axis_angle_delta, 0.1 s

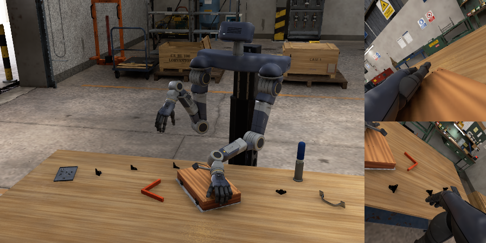R 321 -283 169, 0 0 -100, 100 0 0, 96, tips 15 -12 123, 21 106 124, 4 106 125, -13 107 122, -28 104 102. L 668 203 14, 45 23 -86, -66 -57 -49, 0, tips 65 -96 80, 23 -79 105, 5 -84 112, -13 -78 106, -32 -67 91. Base. Camera 1944 825 946, -79 -50 -35, -53 85 -1

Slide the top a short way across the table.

right position: 0.0 0.0 0.0
left position: 0.3 0.3 2.3; rotation: 0.96 -0.28 -0.03 0.1; thumb: -0.1 0.0 0.0; index: 0.0 -0.1 0.0; middle: 0.0 0.0 0.0; little: 0.0 -0.1 0.0
